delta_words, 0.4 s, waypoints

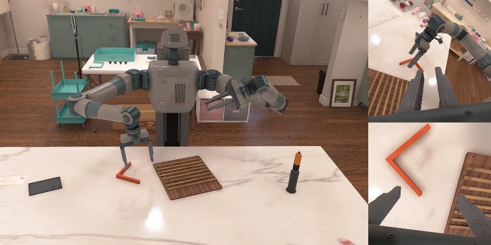R -198 914 1352, 12 99 -1, 92 -10 38, 118. L 130 626 1419, -91 42 -3, -33 -65 69, 24. Base. Camera 1775, 1 45 89, 100 -3 0

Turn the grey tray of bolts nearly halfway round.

R left 132 up 8 near 42 tipaway 3 cw 27 tipleft 2 L right 0 tipaway 0 B500500500
